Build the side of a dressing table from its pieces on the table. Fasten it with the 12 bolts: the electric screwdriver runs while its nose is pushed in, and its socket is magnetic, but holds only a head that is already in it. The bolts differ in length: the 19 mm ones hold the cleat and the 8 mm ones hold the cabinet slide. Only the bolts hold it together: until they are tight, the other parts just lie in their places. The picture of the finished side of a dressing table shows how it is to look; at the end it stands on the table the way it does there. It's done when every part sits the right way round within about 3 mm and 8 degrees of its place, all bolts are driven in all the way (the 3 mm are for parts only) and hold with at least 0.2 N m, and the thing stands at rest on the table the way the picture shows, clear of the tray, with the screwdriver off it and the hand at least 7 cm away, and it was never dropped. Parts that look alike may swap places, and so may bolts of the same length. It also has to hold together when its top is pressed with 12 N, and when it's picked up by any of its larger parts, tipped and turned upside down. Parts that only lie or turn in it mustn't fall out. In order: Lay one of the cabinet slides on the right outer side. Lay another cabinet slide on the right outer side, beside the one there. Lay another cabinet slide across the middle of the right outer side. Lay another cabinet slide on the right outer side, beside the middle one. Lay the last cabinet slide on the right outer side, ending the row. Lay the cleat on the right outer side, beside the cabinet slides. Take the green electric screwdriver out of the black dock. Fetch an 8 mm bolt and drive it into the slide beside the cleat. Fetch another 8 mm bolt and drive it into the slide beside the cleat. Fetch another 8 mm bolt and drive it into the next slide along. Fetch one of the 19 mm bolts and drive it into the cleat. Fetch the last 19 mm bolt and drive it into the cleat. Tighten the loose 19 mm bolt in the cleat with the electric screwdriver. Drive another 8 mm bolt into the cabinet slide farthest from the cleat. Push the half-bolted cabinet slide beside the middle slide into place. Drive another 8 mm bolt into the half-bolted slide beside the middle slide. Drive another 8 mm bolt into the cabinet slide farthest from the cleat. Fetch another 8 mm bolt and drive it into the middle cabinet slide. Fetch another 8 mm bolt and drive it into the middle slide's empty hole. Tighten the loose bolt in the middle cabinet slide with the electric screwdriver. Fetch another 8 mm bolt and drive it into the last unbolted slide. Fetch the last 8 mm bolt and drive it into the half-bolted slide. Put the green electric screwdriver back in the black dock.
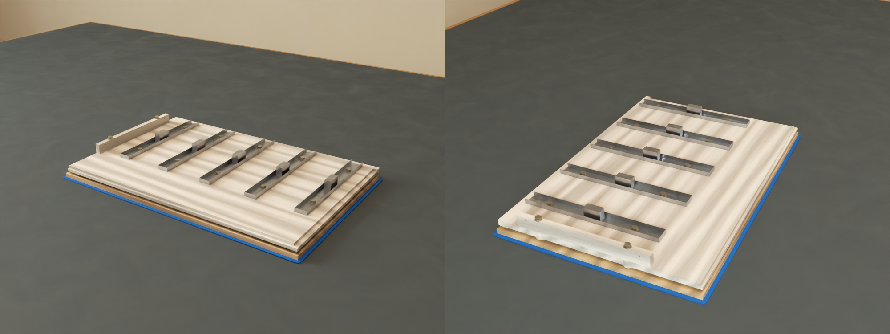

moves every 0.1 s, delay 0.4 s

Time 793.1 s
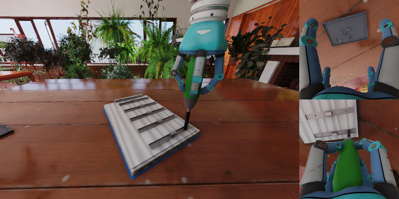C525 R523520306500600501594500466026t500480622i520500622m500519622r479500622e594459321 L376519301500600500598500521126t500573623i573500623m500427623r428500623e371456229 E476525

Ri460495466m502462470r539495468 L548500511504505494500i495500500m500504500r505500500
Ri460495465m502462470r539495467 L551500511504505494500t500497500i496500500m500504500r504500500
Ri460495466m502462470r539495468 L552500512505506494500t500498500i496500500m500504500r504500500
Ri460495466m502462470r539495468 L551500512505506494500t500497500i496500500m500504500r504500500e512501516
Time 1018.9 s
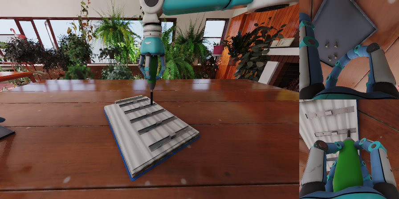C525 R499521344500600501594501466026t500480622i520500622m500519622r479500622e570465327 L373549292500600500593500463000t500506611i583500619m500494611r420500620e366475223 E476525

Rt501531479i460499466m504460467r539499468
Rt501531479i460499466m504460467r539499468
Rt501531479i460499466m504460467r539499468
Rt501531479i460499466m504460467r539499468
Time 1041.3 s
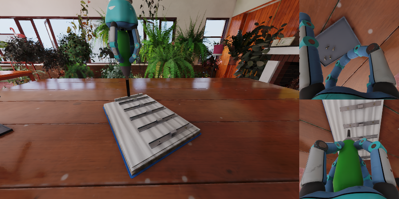C525 R479503328500600501593501465026t500480622i520500622m500519622r479500622e551456322 L384533293521597509597480491000t500505611i583500619m500494611r417500619e363471217 E476525

R486468473m504460467 L528492502496482480500
R489474479m504460467 L527493501495483480500e498505495
R492481485m504460467e492482489 L527493501494483480500
R496487490m504460467 L528492501493484479500
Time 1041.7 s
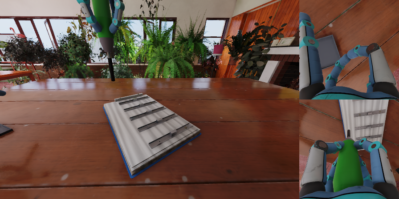C525 R471486315500600501593501464026t500480622i520500622m500519622r479500622e542447318 L397530294543589518586454521000t500505611i583500619m500494611r417500619e362473214 E476525

Rm504460467e500490496 L528491501493485478500
R500499499m504460467 L528495501491486478500
Rm504460467 L528493503490487478500
Rm504460467 L528492503490488478500
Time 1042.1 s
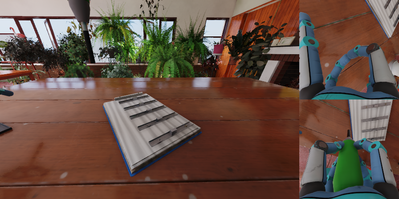C525 R466474306500600501593500464026t500480622i520500622m500519622r479500622e536438313 L410525296561574526560435547000t500505611i583500619m500494611r417500619e361474212 E476525

Rm504460467 L528492502490489477500
Rm504460467 L528493502489491477500
Rm504460467 L528493502488492477500
Rm504460467 L528492501487493477500
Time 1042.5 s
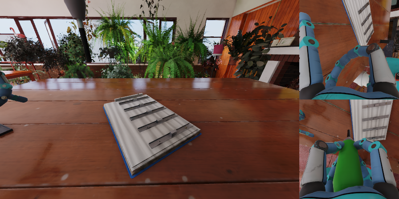C525 R465474305500600501593501464026t500480622i520500622m500519622r479500622e536437311 L422523297577555533524428565000t500505611i583500619m500494611r417500619e361480211 E476525

Rm504460467 L529493501487494476500
Rm504460467 L528493502488496477500
Rm504460467 L526494502488497478500
Rm504460467 L525494503489498481500
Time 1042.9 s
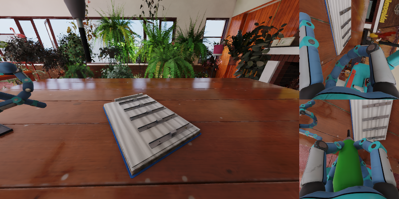C525 R465474305500600501593501464026t500480622i520500622m500519622r479500622e536437312 L435520299587532537489439578000t500505611i583500619m500494611r417500619e362489212 E476525

Rm504460467 L524495504492499486500
Rm504460467 L523496505496500492500t500494495m500511491
Rm504460467 L525497507
Rm504460467 L524497508
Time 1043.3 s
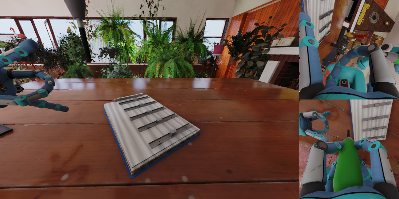C525 R465474305500600501593501464026t500480622i520500622m500519622r479500622e536437312 L447517300592508539466464587000t500505611i583500619m500494611r417500619e366501215 E476525

Rm504460467 L519498507
Rm504460467 L512498505
Rm504460467 L506498501
Rm504460467
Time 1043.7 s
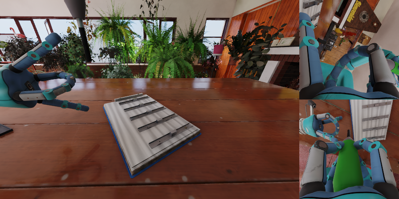C525 R465474305500600501593501464026t500480622i520500622m500519622r479500622e536437312 L457515303592498540461476589000t500505611i583500619m500495611r417500619e371507220 E476525

Rm504460467
Rm504460467 L500499499
Rm504460467 Lm500510492
Rm504460467
